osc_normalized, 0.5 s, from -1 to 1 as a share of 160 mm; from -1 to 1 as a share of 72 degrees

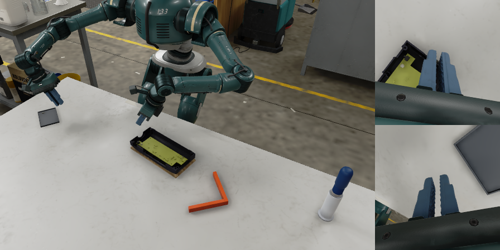R 537 -211 84, -15 35 -92, 47 -80 -38, 9. L 478 181 102, 14 -49 -86, -96 -28 0, 6. Base. Camera 1178 812 854, -66 -39 -64, -51 86 0

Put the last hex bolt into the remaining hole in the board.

[0.173, -0.524, -0.177, -0.293, 0.150, -0.396, 0.82, -0.009, 0.215, -0.236, 0.023, 0.001, 0.051, 1.00, 0.000, 0.000, 0.000]
